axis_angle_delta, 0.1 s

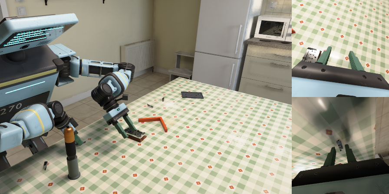R 344 109 788, 15 44 -88, -94 33 0, 30. L 553 220 862, 67 8 -74, 12 -99 0, 56. Base. Camera 1113 -455 1429, -52 74 -41, 81 59 3

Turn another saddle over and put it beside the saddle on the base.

right position: 0.1 0.3 -1.0; rotation: 0.29 -0.54 -0.79 0.1
left position: 0.0 0.0 0.0; rotation: -0.91 0.10 -0.40 0.1
